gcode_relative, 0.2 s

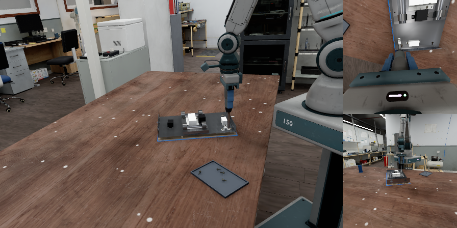R 227 -281 129, -1 0 -100, -51 -86 1, 34. Base. Camera 864 394 497, -45 -80 -40, -85 52 -7

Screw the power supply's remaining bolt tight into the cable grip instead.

G91 G1 X0.5 Y1.4 Z-0.1 A0.0 B0.0 C0.0 S0.2
